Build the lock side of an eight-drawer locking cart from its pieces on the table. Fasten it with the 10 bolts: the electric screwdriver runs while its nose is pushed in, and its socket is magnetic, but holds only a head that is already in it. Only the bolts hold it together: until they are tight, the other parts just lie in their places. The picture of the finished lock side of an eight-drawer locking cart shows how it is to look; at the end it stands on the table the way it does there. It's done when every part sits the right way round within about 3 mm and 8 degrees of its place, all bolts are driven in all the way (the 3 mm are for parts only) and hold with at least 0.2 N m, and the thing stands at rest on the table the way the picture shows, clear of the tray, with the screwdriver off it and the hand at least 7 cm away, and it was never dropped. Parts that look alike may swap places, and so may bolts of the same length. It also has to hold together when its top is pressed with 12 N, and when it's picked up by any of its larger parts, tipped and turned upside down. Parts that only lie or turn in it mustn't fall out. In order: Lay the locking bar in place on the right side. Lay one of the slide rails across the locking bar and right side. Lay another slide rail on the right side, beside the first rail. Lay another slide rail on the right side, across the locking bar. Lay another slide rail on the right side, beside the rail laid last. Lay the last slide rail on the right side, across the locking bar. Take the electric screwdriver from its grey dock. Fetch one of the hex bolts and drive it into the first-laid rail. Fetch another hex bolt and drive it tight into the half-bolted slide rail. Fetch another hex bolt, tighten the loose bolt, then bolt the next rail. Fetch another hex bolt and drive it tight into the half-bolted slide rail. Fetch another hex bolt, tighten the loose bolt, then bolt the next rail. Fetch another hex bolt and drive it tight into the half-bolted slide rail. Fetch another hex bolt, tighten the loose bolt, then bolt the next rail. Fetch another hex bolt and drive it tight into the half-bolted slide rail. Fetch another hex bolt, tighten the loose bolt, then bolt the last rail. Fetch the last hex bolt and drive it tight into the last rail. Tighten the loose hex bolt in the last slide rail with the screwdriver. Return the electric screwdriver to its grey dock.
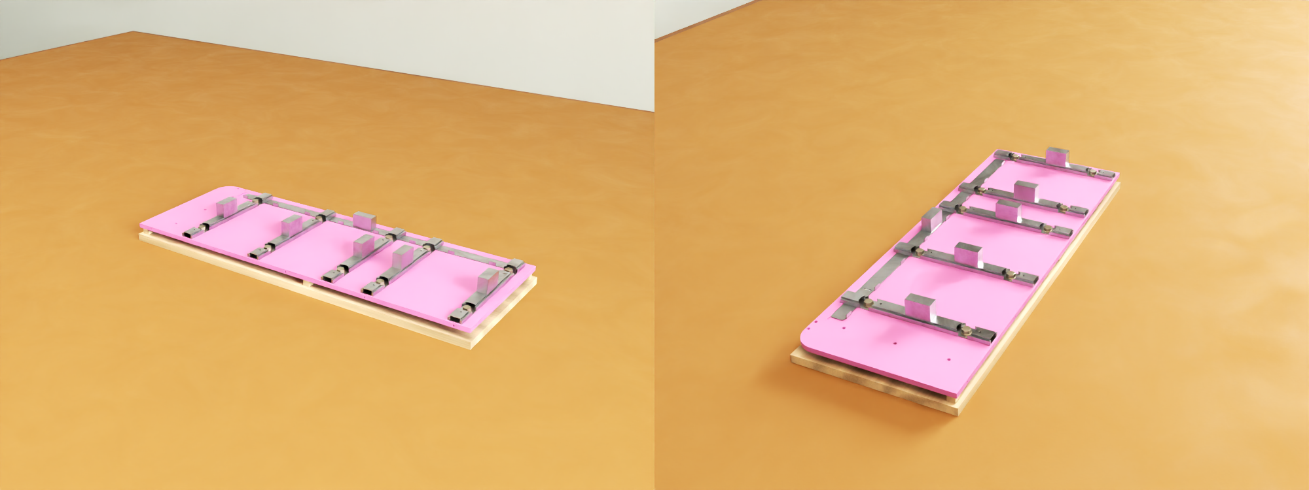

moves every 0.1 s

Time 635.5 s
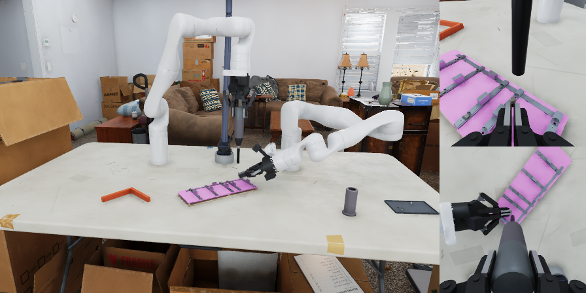C516 R519558565500600501408499539037e463472619 L521620562419546535540499592002e663571553

L499485500507500515500
R500499500 L498489501505500511500
L499493501503500507500
L499497500502500503500
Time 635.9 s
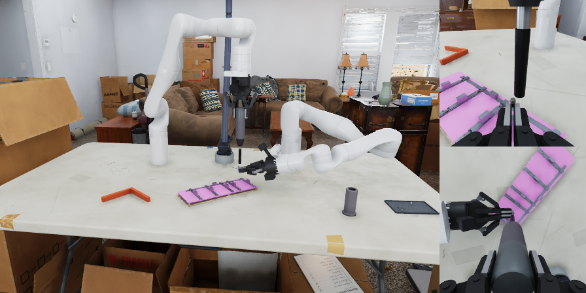C516 R521559565500600501408500539037e463473619 L521615562412526539540499592002e665588559

hold
hold
hold
hold
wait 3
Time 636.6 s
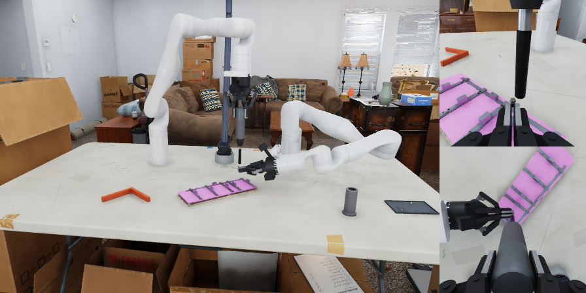C516 R521559565500600501408500539037e463473619 L521614562411525539540498592002e665588559

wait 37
R500499500500501500500
R499500498500506500500
R497502496500511500500
R497503496500514500500
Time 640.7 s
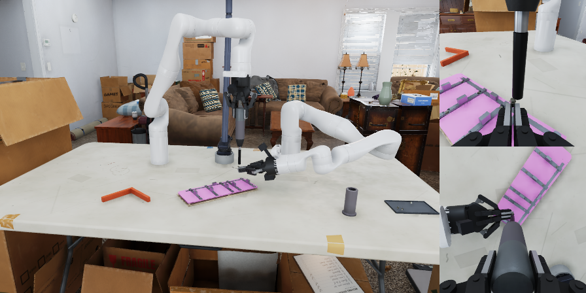C516 R520559564500600501411500546037e463473619 L521614562411525539540498592002e665588559

R498503498500514500500
R500502500500510500500
R500501500e504501503
R500500500500505500500
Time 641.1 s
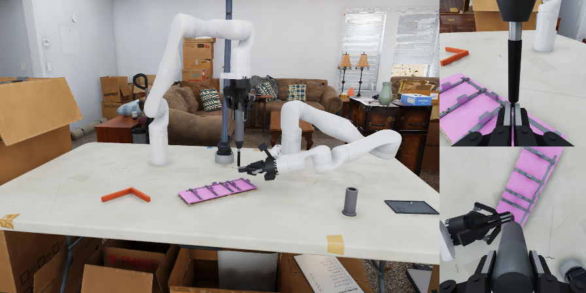C516 R520560563500600501419500559037e464473619 L521614562411525539540498592002e665588559

R500500500500509500500
R499500500500511500500
R499500500500511500500
R500500501500511500500
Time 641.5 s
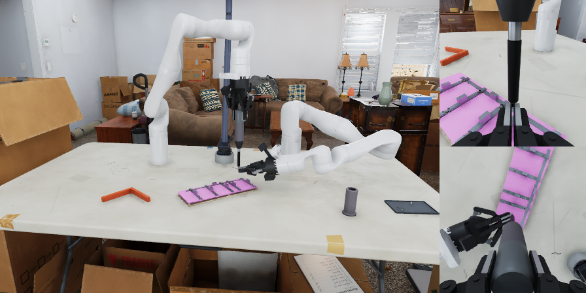C516 R519561563501600501428500570037e465473620 L521615562411526539540498592002e665588559

R500500501500511501500 L501499500
R500498501500507500500
hold
hold
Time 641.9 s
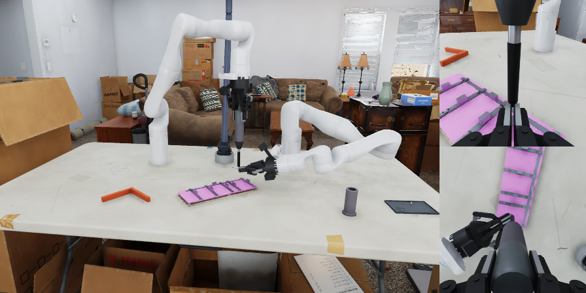C516 R519561563501600500436501577037e465473621 L521614562411525539540498592002e665588560

R500499500501500501500 L500500500
hold
R500499500
hold
